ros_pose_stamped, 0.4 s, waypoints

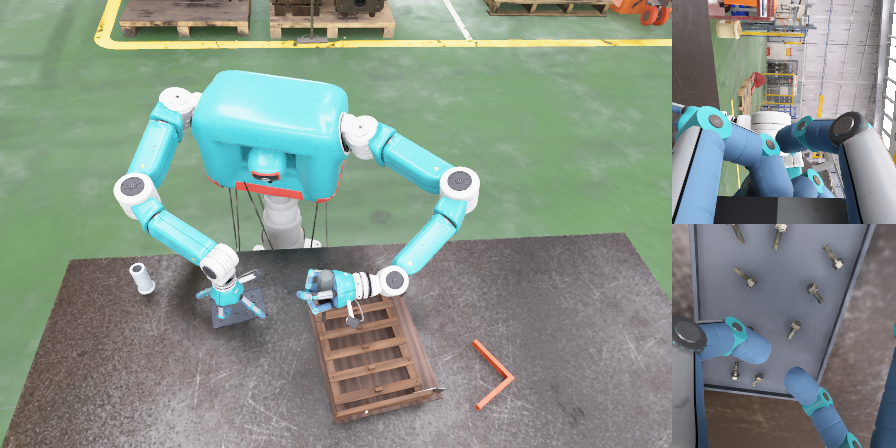R 491 -5 31, 0 0 -100, 99 -11 0, 16, tips 0 -20 112, 93 0 111, 0 10 112, -96 0 108. L 549 202 264, 35 -93 0, 68 26 68, 0, tips 0 3 115, 6 0 79, 0 -11 78, -7 0 78. Base. Camera 1047 339 1105, -65 -8 -76, -18 98 4
right_pose: {position: {x: 0.4905, y: -0.0050, z: 0.0314}, orientation: {x: 0.746, y: 0.666, z: -0.002, w: 0.001}}
right_gripper: {position: 0.0164}
right_thumb: {thumb_x: 0.0000, thumb_y: -0.0198, thumb_z: 0.1116}
right_index: {index_x: 0.0933, index_y: 0.0000, index_z: 0.1111}
right_middle: {middle_x: 0.0000, middle_y: 0.0100, middle_z: 0.1117}
right_ring: {ring_x: -0.0962, ring_y: 0.0000, ring_z: 0.1084}
left_pose: {position: {x: 0.5485, y: 0.2024, z: 0.2641}, orientation: {x: 0.589, y: 0.394, z: -0.159, w: 0.688}}
left_gripper: {position: 0.0000}
left_thumb: {thumb_x: 0.0000, thumb_y: 0.0027, thumb_z: 0.1146}
left_index: {index_x: 0.0063, index_y: 0.0000, index_z: 0.0792}
left_middle: {middle_x: 0.0000, middle_y: -0.0105, middle_z: 0.0783}
left_ring: {ring_x: -0.0074, ring_y: 0.0000, ring_z: 0.0785}
base: {forward: 0.0000, left: 0.0000, turn_left: 0.000}

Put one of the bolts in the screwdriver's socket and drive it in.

right_pose: {position: {x: 0.4912, y: -0.0001, z: 0.0217}, orientation: {x: 0.745, y: 0.667, z: 0.000, w: 0.001}}
right_gripper: {position: 0.0000}
right_thumb: {thumb_x: 0.0000, thumb_y: -0.0095, thumb_z: 0.1062}
right_index: {index_x: 0.0903, index_y: 0.0000, index_z: 0.1142}
right_middle: {middle_x: 0.0000, middle_y: -0.0034, middle_z: 0.1019}
right_ring: {ring_x: -0.0912, ring_y: 0.0000, ring_z: 0.1124}
left_pose: {position: {x: 0.5482, y: 0.2022, z: 0.2649}, orientation: {x: 0.591, y: 0.395, z: -0.159, w: 0.686}}
left_gripper: {position: 0.0029}
left_thumb: {thumb_x: 0.0000, thumb_y: 0.0028, thumb_z: 0.1146}
left_index: {index_x: 0.0033, index_y: 0.0000, index_z: 0.0182}
left_middle: {middle_x: 0.0000, middle_y: -0.0220, middle_z: 0.0170}
left_ring: {ring_x: -0.0214, ring_y: 0.0000, ring_z: 0.0166}
base: {forward: -0.0001, left: 0.0000, turn_left: 0.000}
